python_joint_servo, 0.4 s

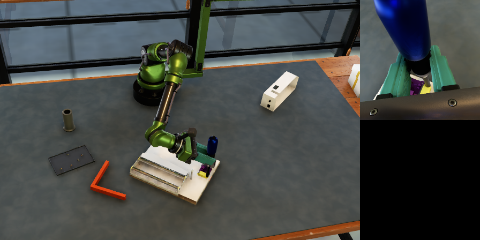R joints -13 52 -34 84 53 109 15, 523 106 130, 15 87 -47, 99 -17 0, 30. Camera 1477 -307 1243, -70 21 -68, 23 97 7
arm.servo_j([-0.219, 0.900, -0.601, 1.465, 0.933, 1.905, 0.256])
arm.gripper.move(0.030)

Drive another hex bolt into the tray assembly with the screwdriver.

arm.servo_j([-0.218, 0.902, -0.601, 1.465, 0.930, 1.903, 0.255])
arm.gripper.move(0.020)
